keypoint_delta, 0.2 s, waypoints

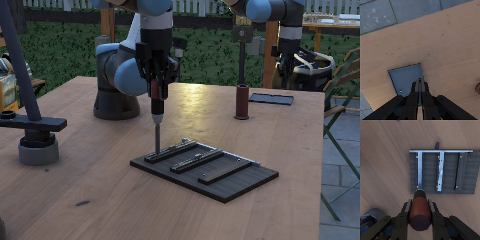R -53 365 1360, 1 100 2, 72 0 -69, 31. L 358 484 1899, -4 100 -2, -50 -4 -86, 2. Camera 1324, 0 31 95, 100 0 0

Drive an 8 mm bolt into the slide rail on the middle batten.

R500505500517500485486499514 L483499456492498498492499487
